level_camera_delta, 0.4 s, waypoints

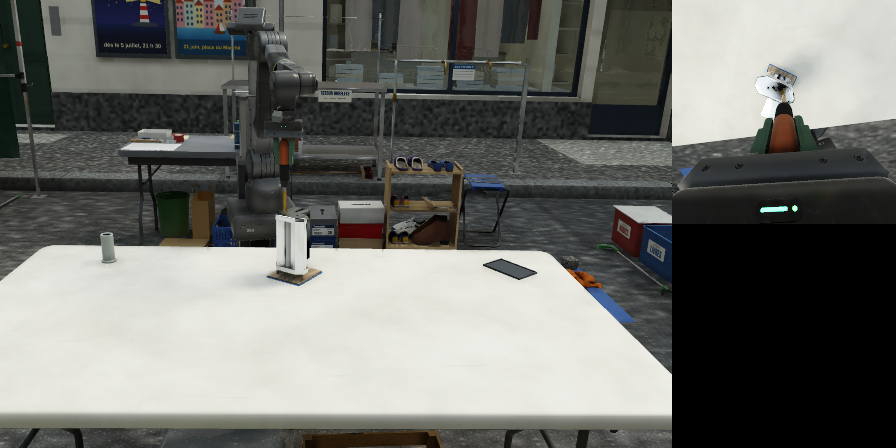R -147 386 1796, 1 100 1, -100 1 4, 29. Base. Camera 1518, 1 31 95, 100 -2 0

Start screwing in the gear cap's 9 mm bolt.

R500501500500500500471 B500500500
